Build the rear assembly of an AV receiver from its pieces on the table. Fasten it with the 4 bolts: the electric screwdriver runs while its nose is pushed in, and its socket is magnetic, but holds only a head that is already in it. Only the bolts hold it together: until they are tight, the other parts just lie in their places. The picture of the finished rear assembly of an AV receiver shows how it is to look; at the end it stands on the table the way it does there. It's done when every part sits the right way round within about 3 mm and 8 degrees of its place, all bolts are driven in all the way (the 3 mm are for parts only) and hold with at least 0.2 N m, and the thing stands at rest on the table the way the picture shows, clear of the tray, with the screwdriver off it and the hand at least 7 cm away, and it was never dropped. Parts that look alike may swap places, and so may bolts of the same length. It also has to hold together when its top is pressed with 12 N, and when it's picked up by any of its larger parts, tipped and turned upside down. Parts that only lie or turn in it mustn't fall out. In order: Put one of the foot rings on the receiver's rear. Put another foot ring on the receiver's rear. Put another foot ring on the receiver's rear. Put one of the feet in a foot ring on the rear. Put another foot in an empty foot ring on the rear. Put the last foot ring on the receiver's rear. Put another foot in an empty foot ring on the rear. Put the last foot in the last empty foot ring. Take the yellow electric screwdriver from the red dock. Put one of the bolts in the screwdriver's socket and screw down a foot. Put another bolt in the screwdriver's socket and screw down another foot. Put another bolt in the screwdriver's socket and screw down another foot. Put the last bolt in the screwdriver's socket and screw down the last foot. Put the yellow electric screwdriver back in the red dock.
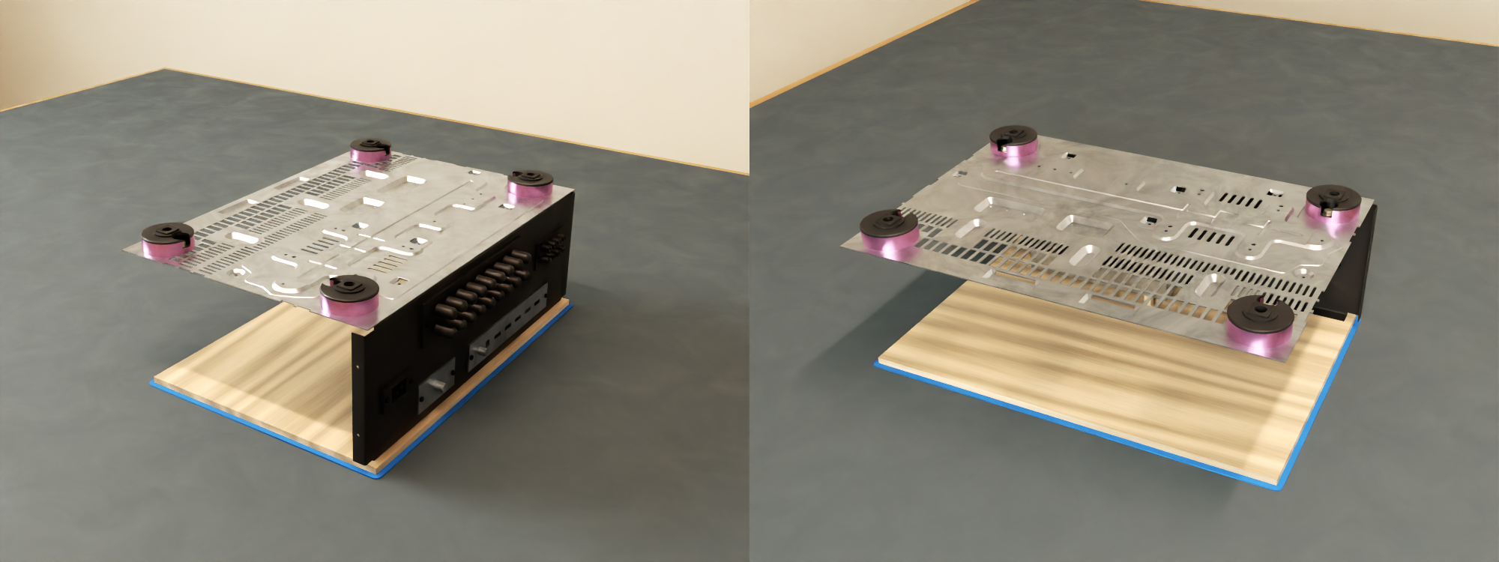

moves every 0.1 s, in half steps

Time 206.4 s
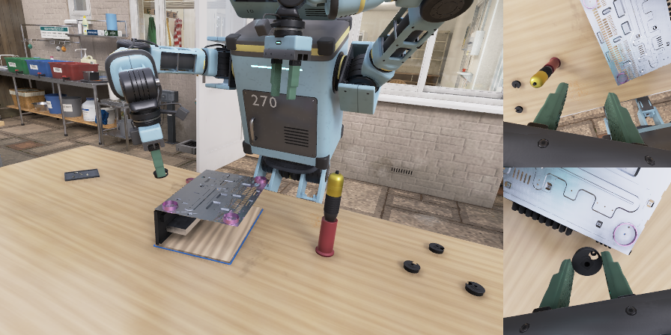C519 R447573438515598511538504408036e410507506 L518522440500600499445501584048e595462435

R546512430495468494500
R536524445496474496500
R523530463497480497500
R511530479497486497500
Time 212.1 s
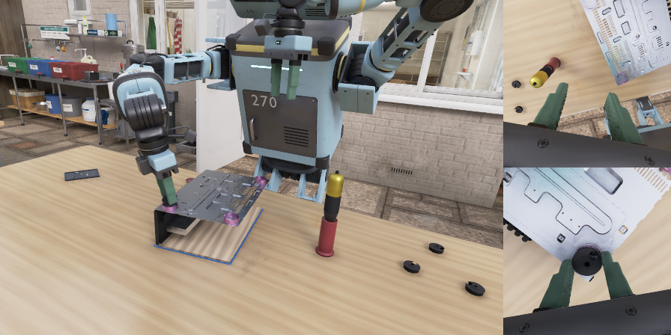C519 R454585427518598512556500417036e424516494 L518522440500600499445501584048e595462435

R499506499
hold
R499502499499500501500
R499502499494500508500
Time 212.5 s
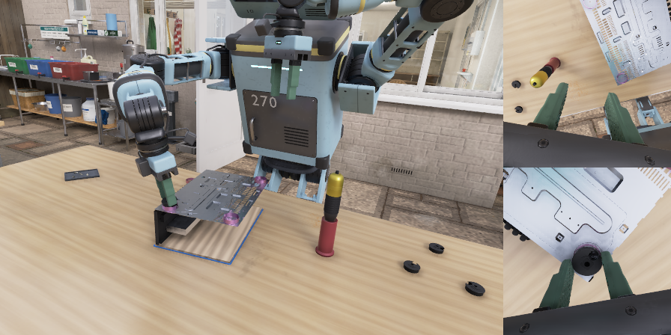C519 R453585427517598511556500417036e424517493 L518522440500600499445501584048e595462435

R499502499491500514500
R500502500490500515500
R499502501490500515500e494480503
R500502500490500515500
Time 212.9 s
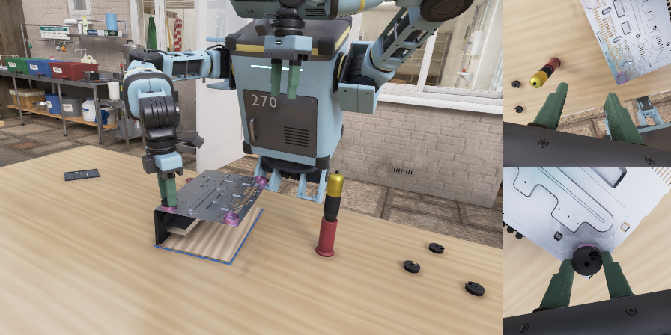C519 R453586427505600504556500417036e423514494 L518522440500600499445501584048e595462435

R501502499491500514500
R501506501
R501504501
R501504501
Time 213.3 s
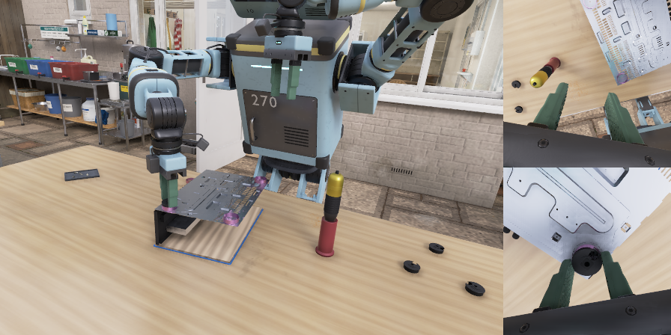C519 R453587427500600501556500417036e423512494 L518522440500600499445501584048e595462435

R503502500
R501502499
R501504499
R500504500
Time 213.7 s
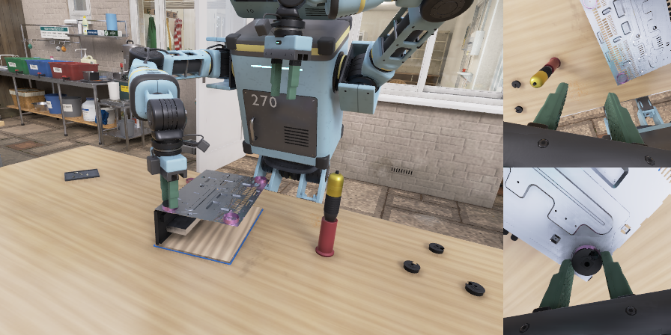C519 R454587427500600501556501417036e423512494 L518522440500600499445501584048e595462435

hold
hold
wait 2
R500500500499500501514
R500500500499500501510
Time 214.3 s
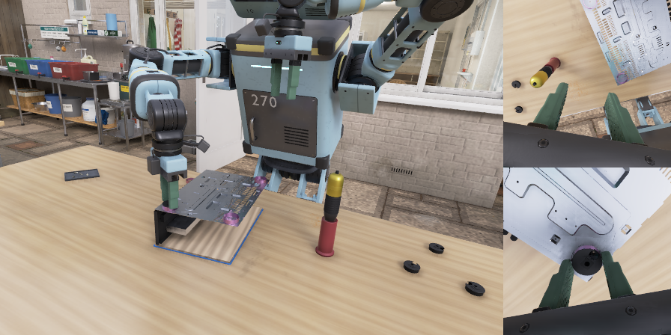C519 R454588427500600500556500417044e423512494 L518522440500600499445501584048e595462435

R500500500500500500500
hold
hold
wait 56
R500498500 L503502500500500500510
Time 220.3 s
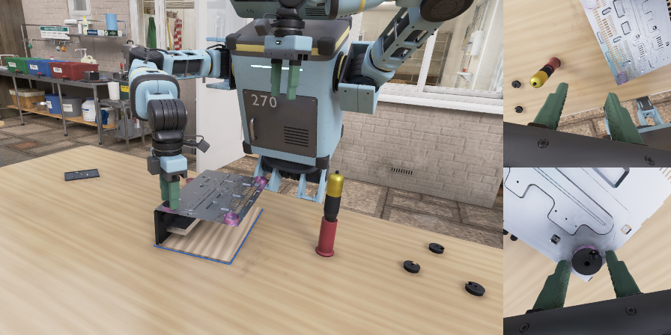C519 R454588427500600501556500417046e423512494 L518522440500600499445501584048e595462435

R500488500 L513510496500502500500
R500474500 L526518490500504500500
R500466500 L542528483500508500500
R501462499 L555538479500510500500
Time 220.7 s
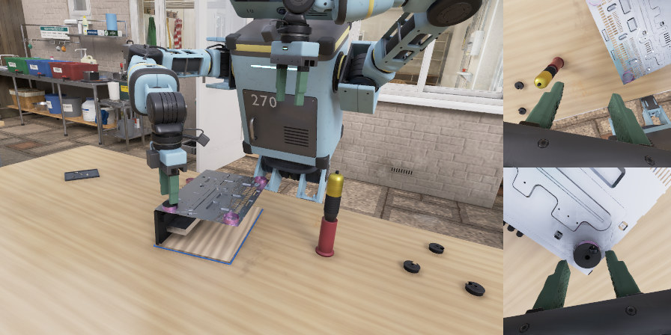C519 R454583427500600500556500417046e422510495 L523525438500600499448501586058e601465434

R503468500499500499500 L565546475500510500500
R501476501 L575552472500512500500
R500488500 L580556472500514500500e579546506
L582558470500514500500
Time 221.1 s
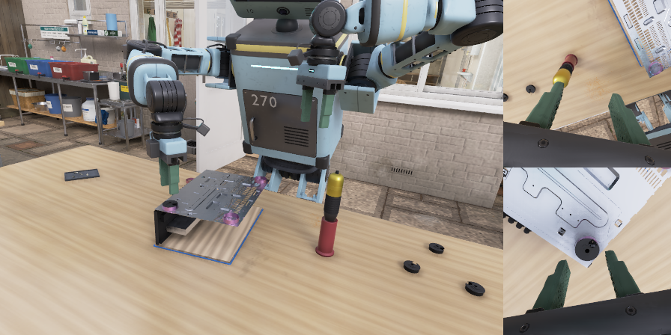C519 R454578427501600500556499417046e421507495 L539537432500600499456501590058e616475433

L583558469500514500500
L583560469499514499500
L580558469499514499500
L580558469500516500500
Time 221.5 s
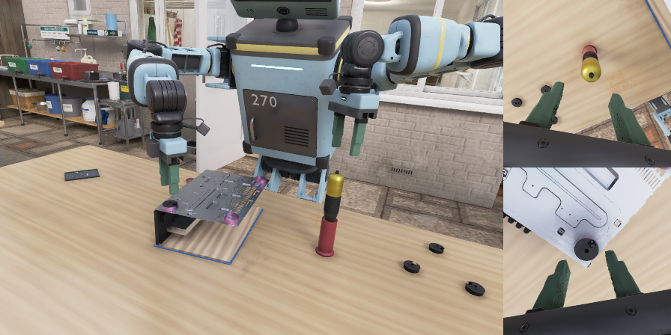C519 R454577427501600500556499417046e422507495 L557549425500600499466501594058e633488437

L580558469500516500500
L580558469499514499500
L579558468499512499500
L579560468500514500500
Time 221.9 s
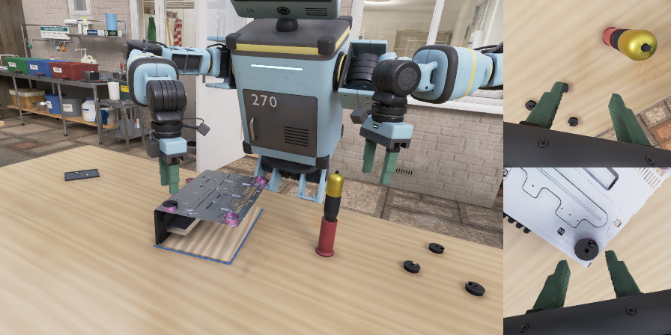C519 R454577427501600500556499417046e422507495 L574562418500600499477501597058e646500446

L579560468500514500500
L579560468499514499500
L580562469499514499500
L579562470500514500500
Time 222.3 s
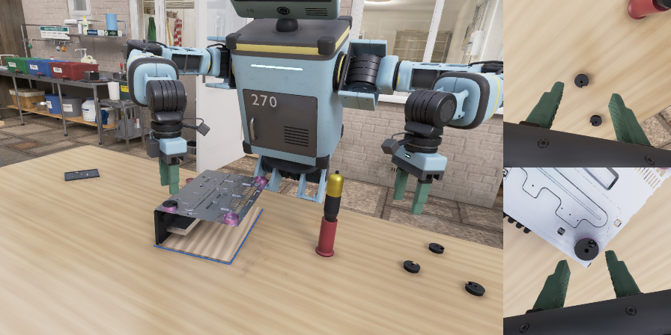C519 R454577427501600500556499417046e422507495 L592576411500600499488501599058e654508455

L578560469500514500500
L578562469499514499500
L578562469499514499500
L578562469500514500500
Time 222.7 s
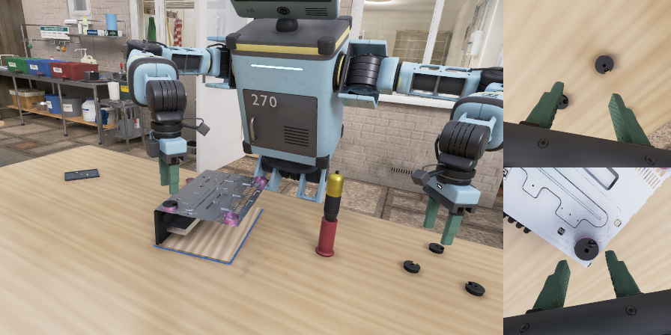C519 R454577427501600500556499417046e422507495 L609589404501600500498500600058e657512459

L575558469500514500500
L572556472500514500500
L560548474499512499500
L549538479497508500500
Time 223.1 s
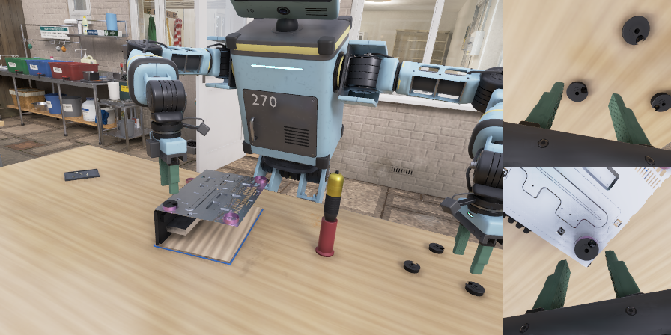C519 R454577427501600500556499417046e422507495 L623600398501600500508500600058e657512458

L536528486499506501500
L524518491500504500500
L513510493
hold
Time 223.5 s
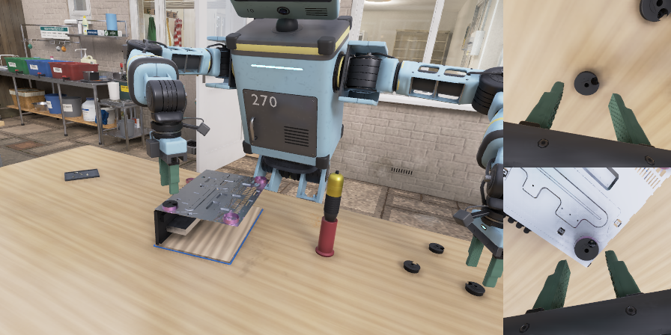C519 R454577427501600500556499417046e422507495 L630606395500600500512500599058e655513457

L500500500
hold
hold
hold
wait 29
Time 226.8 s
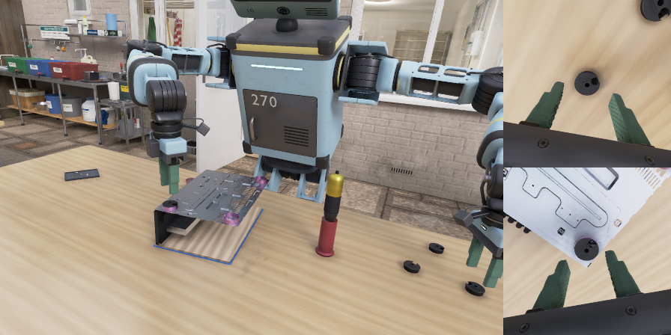C519 R454577427501600500556499417046e422507495 L630606395501600500512500599058e656513457

L500508500500502500500
L501524501
L501534501e493510490
L500532500
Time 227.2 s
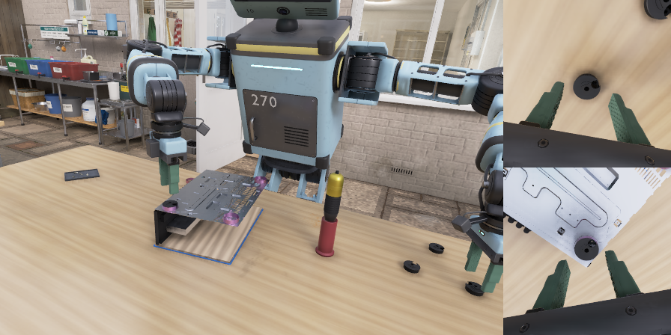C519 R454578427501600500556499417046e421508495 L630610395501600500512500599058e654513455

L500524500
R499494499499500501500 L500516500
L501512501
hold
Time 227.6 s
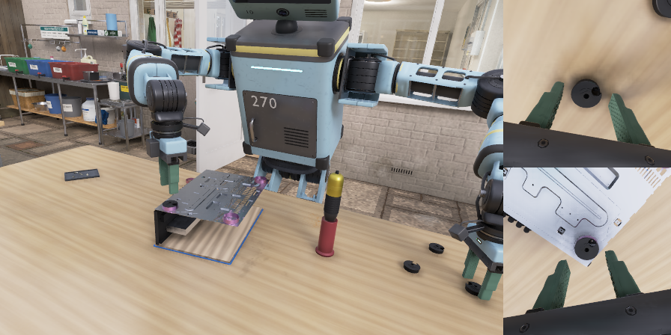C519 R454577427500600499556499417046e421508495 L630614395501600500513500599058e653514453

hold
L500500500500500500460
L500500500500500500460
L500500500500500500460
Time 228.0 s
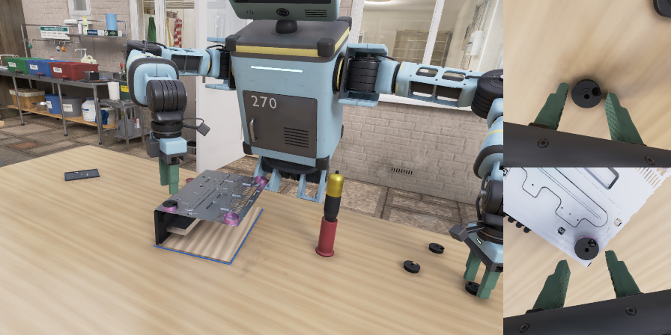C519 R454577427500600499556499417046e421508495 L630614395500600500512500599040e653514453

L500500500500500500460
hold
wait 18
L500494500
L500484500
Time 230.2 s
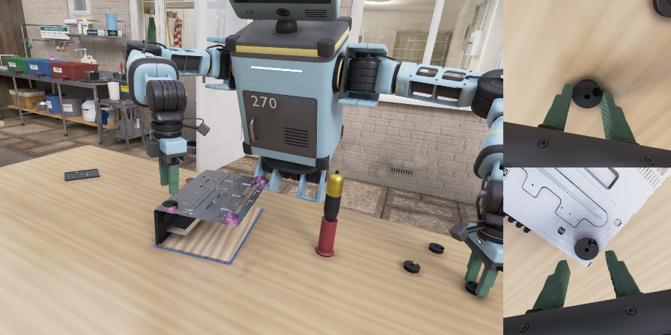C519 R454577427500600499556500417046e421508495 L630614395501600500513500599036e653514454

L500472500
L500466500
L500466500
L500474500
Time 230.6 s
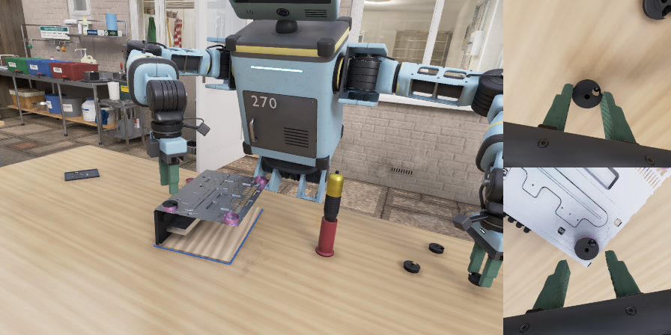C519 R454577427500600499556499417046e421508495 L630607395501600499512501599036e656514457

L500482500
L500492500
hold
hold
hold
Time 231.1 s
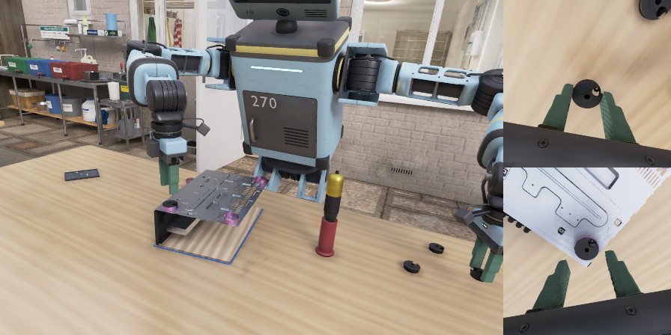C519 R454577427500600499556500417046e421508495 L630605395501600500512500599036e656514458

hold
B496496500
B491489500
B485481500
B480475500
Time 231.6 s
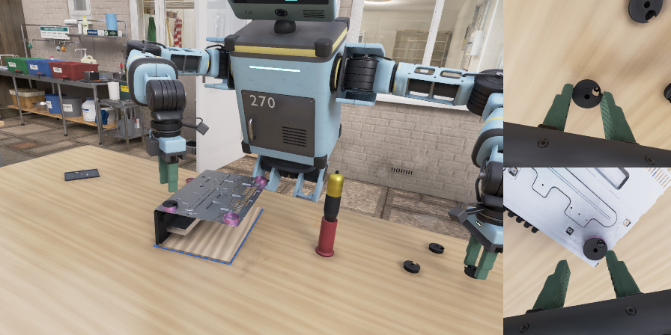C519 R452578431500600500556500417046e419508500 L628606400500600500512500599036e654514463

R498500504 B477471500
B475468500
B473467500
B473468500
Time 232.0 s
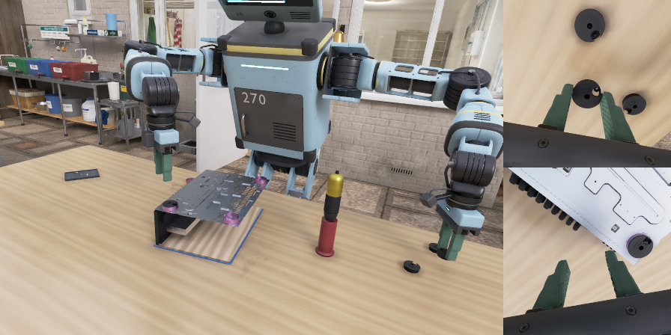C519 R445578447500600500556500417046e412508516 L621605416501600500512500599036e647514479

B476470500
B479474500
B483479500
B488486500
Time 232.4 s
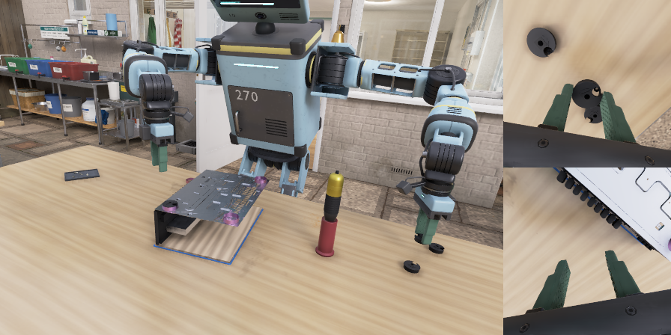C519 R438578462500600499556499417046e406508530 L615605430501600499512501599036e641514493

B494493500
hold
hold
hold
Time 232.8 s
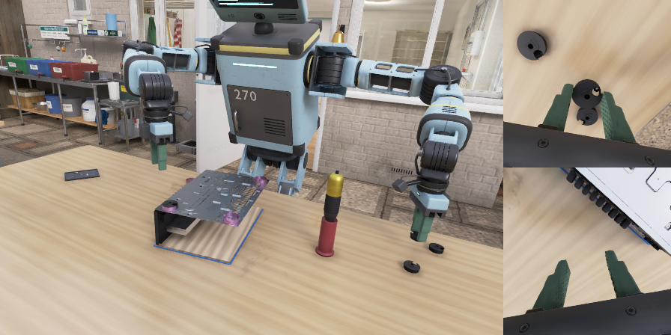C519 R438578463500600499556499417046e405508532 L614605432500600500512500599036e640514495

hold
hold
hold
hold
hold
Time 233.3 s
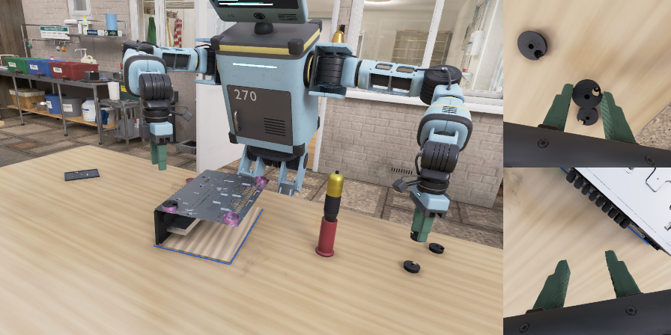C519 R438578464500600499556499417046e405508532 L614605432501600500512500599036e640514495

hold
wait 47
L490496498500498500500
L475492493499496501500
L459482486499494501500
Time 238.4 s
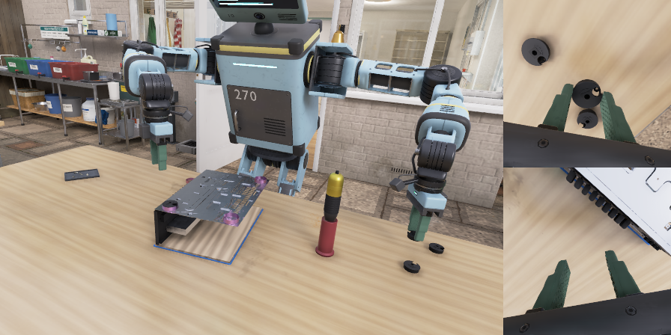C519 R438578464500600499556500417046e405508532 L612604432500600499511501599036e640513494

L446472480499490501500
L433462472500488503500
L426454465498486504500
L421448459498484504500
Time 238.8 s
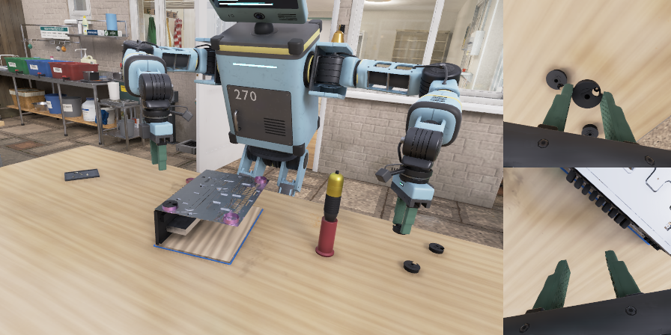C519 R438578464500600499556500417046e405508532 L596595425498600498500502600036e635512488

L418446459497484506500
L418444459497484506500
L415444459498482504500
L414446460498482504500
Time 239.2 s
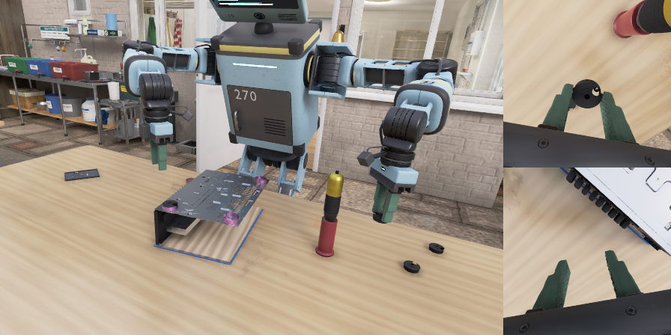C519 R438578464500600499556500417046e405508532 L577583416495600496487504599036e627508478

L412450464498484504500
L409456470497484506500
L405462474497484506500
L402470482498484504500
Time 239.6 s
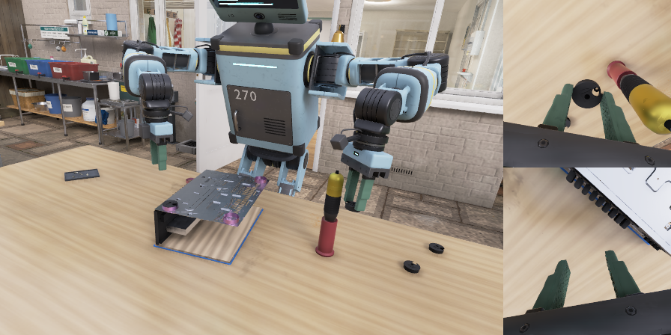C519 R438578464500600499556500417046e405508532 L557574410492599493475504597036e615505470

L397478489498484504500
L395484496498484504500
L394486503497484506500e435486471
L392492507498484507500
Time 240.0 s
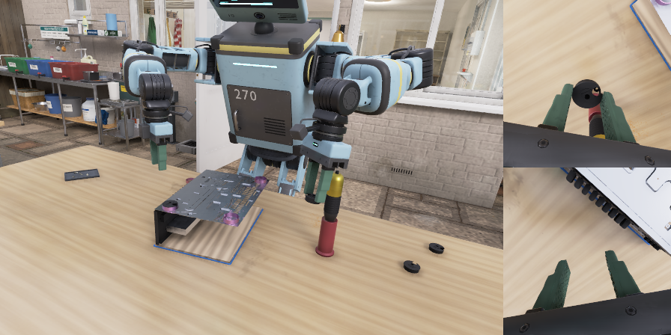C519 R438577463500600499556500417046e405508532 L534570410489599491463505593036e601502463

L392494510500484506500
L393500512500484506500
L392500510498484507500
L396508512500484506500e423498484
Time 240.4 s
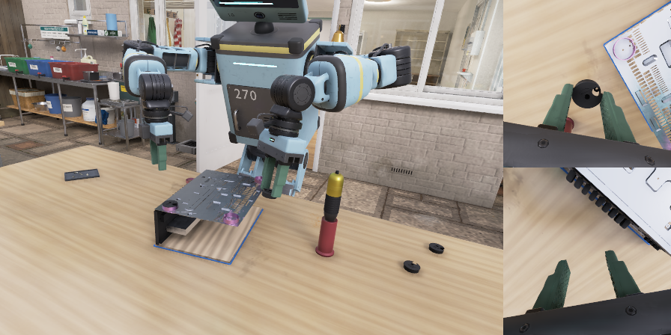C519 R438578463500600499556500417046e405507532 L510570412486598489452503588036e585502458

L402514512498484504500
L415522511498486504500
L435528509500490506500
L460536507498492504500
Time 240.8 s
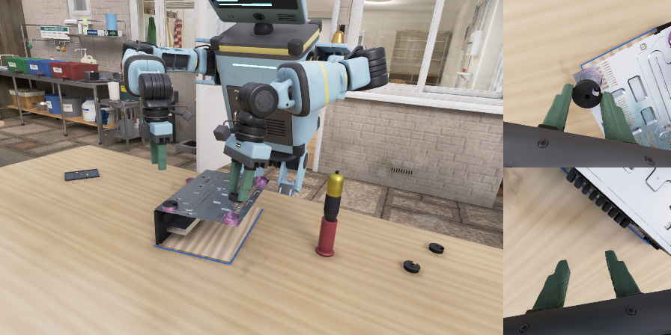C519 R438577464500600499556499417046e405508532 L494575415485598488444501583036e570504456

L480534502500494503500
L493522501
L499510501
hold
hold
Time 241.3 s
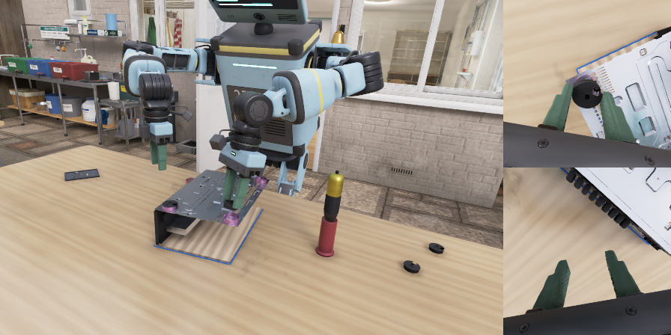C519 R438578464500600499556499417046e405508532 L492580415484598488442501581036e567507456

hold
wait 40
L500506500
L499514499499498499500
L499518499
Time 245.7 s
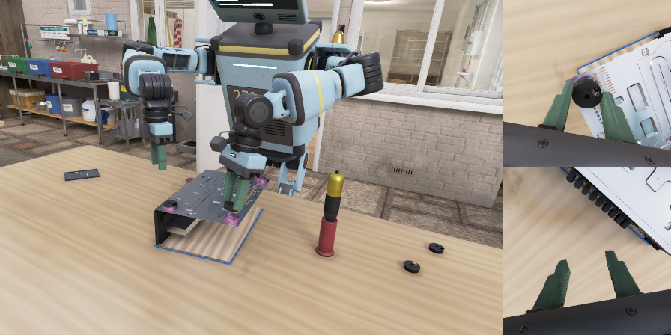C519 R438578464500600499556499417046e405508532 L492581415484598487442501581036e567507456

L499516499
L500514500
L501512501
L501510501
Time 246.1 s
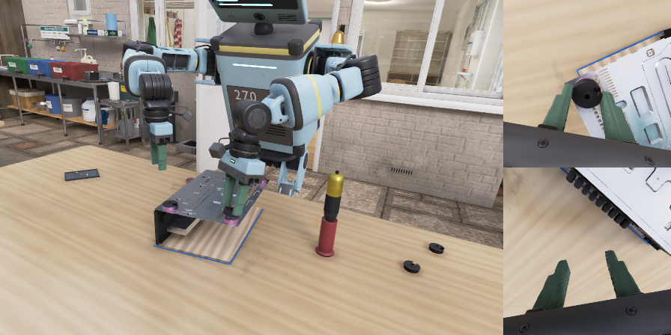C519 R438578464500600499556500417046e405508532 L492584415484598487441501581036e566509456

L501506501
L501504501
L503502503
L503502500503500494500
